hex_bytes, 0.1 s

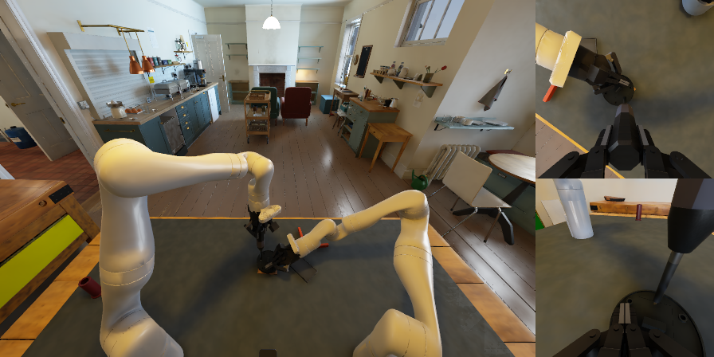R 14 788 436, -83 52 -22, -26 0 97, 0. L -31 593 472, 0 100 0, -76 0 -65, 32. Camera 843, 0 58 82, 100 0 0

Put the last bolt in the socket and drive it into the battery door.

800800800800800800FFF8007FF7E6800800800BEC
